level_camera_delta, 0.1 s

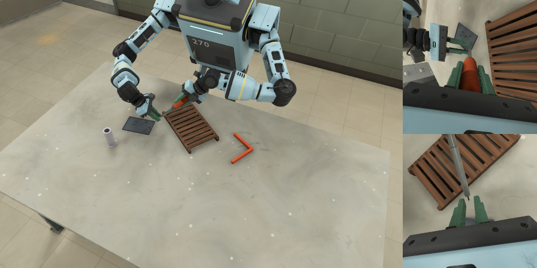R -218 1034 987, 57 82 -1, -2 0 -100, 18. L -101 933 984, -71 71 2, 71 71 -1, 29. Base. Camera 1118, 0 76 65, 100 0 0

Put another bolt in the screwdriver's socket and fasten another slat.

R500500500 L512490507500500495471
